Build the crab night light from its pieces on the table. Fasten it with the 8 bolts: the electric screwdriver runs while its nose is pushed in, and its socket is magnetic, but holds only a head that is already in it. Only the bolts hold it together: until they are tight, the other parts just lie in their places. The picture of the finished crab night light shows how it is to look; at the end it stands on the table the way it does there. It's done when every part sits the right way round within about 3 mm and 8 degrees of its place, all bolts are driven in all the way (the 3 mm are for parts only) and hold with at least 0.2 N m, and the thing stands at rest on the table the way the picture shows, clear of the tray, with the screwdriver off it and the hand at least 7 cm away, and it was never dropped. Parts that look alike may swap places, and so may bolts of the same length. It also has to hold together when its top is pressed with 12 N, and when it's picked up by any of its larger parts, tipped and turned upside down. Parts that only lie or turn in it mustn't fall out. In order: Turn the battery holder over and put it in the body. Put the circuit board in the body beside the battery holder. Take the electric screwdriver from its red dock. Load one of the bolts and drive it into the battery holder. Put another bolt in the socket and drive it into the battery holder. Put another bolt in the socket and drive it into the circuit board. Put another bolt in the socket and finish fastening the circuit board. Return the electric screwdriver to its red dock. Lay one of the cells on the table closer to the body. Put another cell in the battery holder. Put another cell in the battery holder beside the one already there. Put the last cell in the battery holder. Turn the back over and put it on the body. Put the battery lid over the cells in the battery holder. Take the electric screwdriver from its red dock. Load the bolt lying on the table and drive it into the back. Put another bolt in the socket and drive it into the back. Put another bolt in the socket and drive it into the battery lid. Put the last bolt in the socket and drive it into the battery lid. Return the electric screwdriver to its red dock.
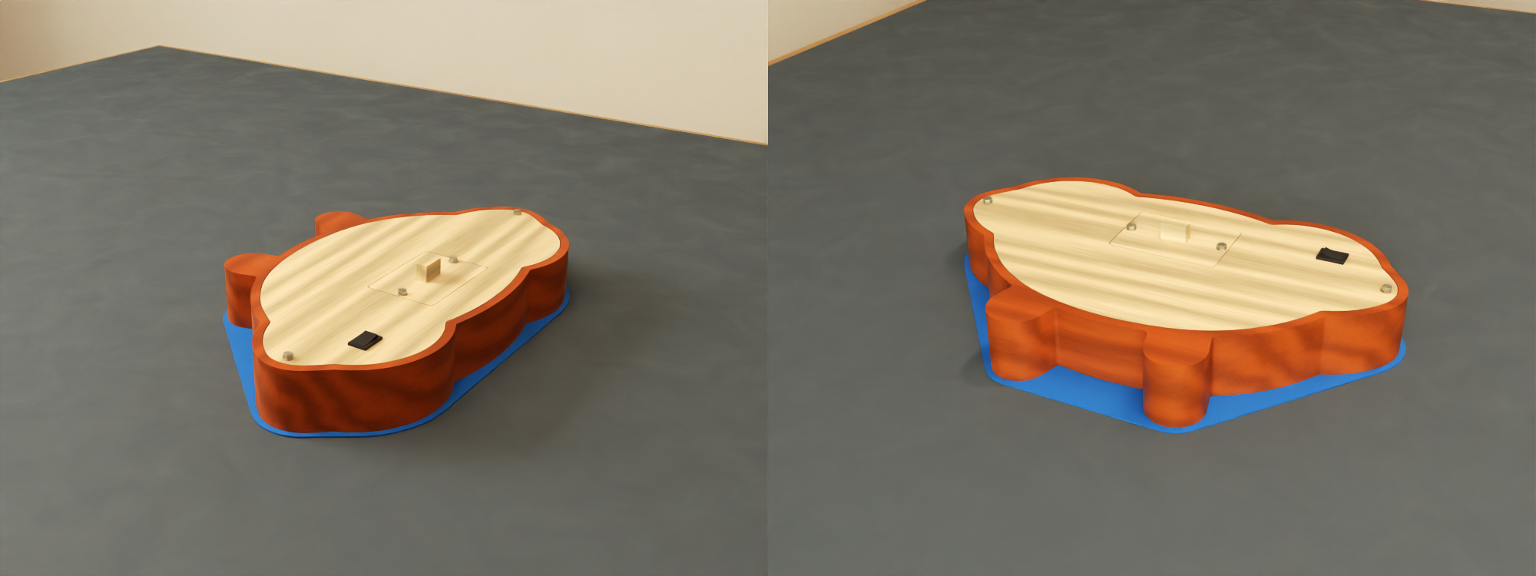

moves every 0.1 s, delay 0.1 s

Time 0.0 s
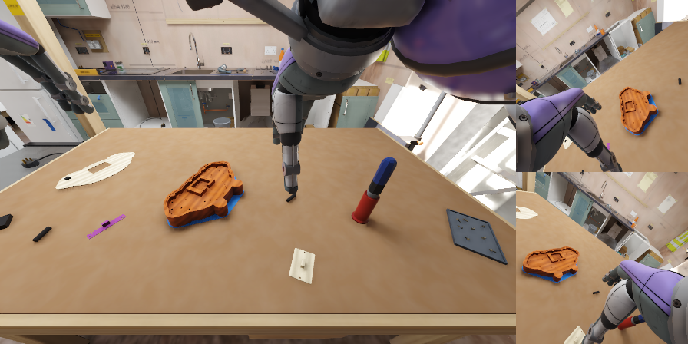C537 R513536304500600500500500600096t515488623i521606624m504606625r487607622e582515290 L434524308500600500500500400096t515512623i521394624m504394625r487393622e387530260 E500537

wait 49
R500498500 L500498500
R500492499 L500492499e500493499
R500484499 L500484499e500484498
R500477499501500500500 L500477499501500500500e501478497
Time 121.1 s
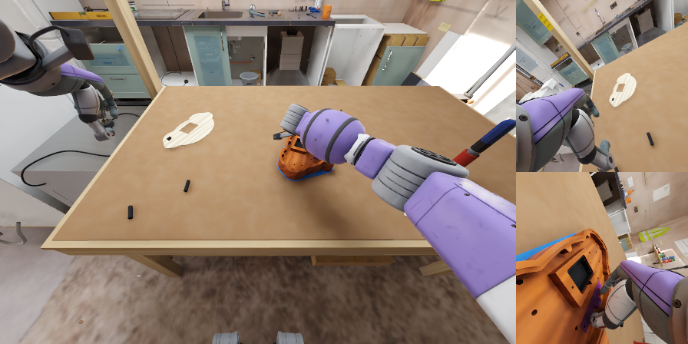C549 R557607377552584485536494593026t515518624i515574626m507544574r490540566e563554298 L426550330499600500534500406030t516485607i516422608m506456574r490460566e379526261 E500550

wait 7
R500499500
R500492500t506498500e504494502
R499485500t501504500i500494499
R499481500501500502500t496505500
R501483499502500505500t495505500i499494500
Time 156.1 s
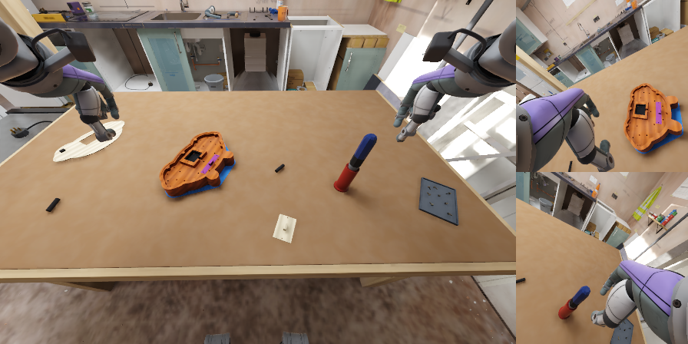C549 R574553328500600500534500594020t515522624i515572625m506544574r490540566e617536260 L428553326499600500535500407030t516485607i516422608m506456574r490460566e379529256 E500550

B505469499
B505470500
B505471500
B505474499
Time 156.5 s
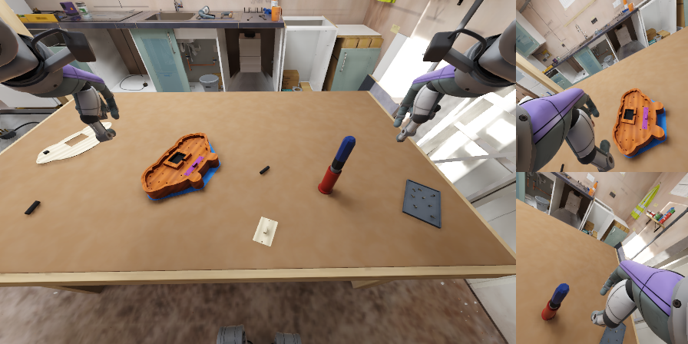C550 R575556328500600500535500594020t515522624i515572625m506544574r490540566e618538260 L429555328499600500535500406030t516485607i516422608m506456574r490460566e380531259 E500550

B504476499
B504478500
B503481500
B503483500
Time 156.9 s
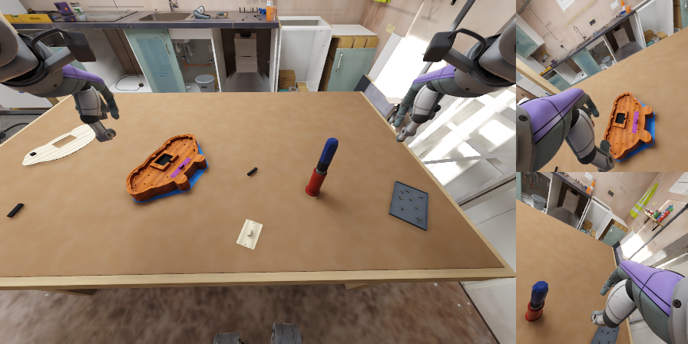C550 R576554325500600500534500594020t515522624i515572625m506544574r490540566e619537257 L430554324499600500535500406030t516485607i516422608m506456574r490460566e381530255 E500550

B502485500
B502487500
B502490499
B501492499
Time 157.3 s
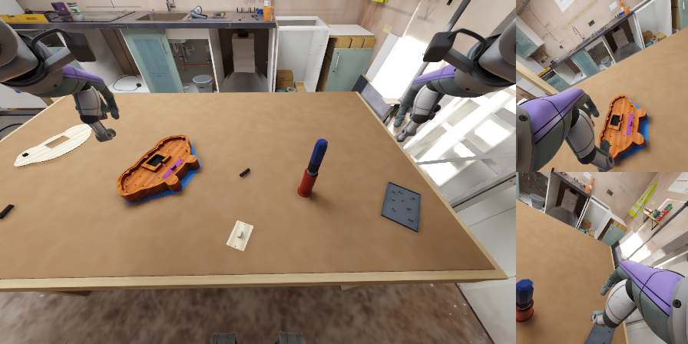C550 R574554326500600500535500594020t515522624i515572625m506544574r490540566e618537258 L428554325499600500535500406030t516485607i516422608m506456574r490460566e380529256 E500550

B501495500
hold
hold
hold
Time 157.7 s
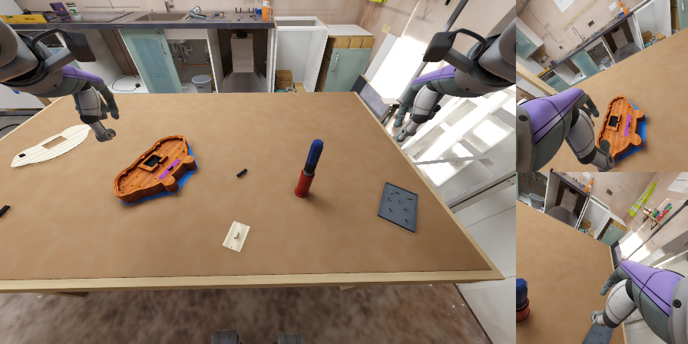C550 R575554325500600500534500594020t515522624i515572625m506544574r490540566e620537258 L429554324499600500535500406030t516485607i516422608m506456574r490460566e382529255 E500550

hold
hold
hold
hold
hold
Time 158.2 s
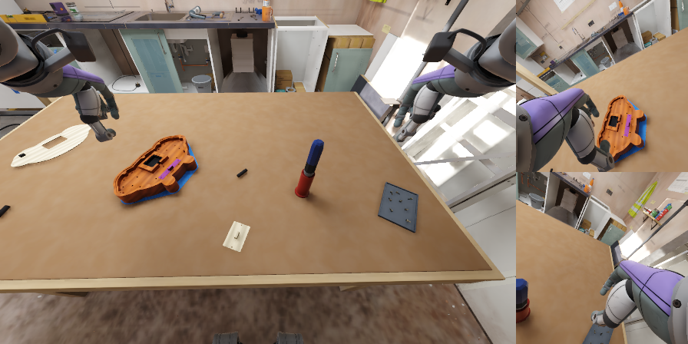C550 R575554325500600500534500594020t515522624i515572625m506544574r490540566e620537258 L429554324499600500535500406030t516485607i516422608m506456574r490460566e382529255 E500550

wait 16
Lt501499500
Lt515492503i501500499m500499504r500500501
Lt539474501i503499499m499495514r499498510
Lt550454491i505498498m498479527r498489524
Lt539440476i504498498m499467530r497472535
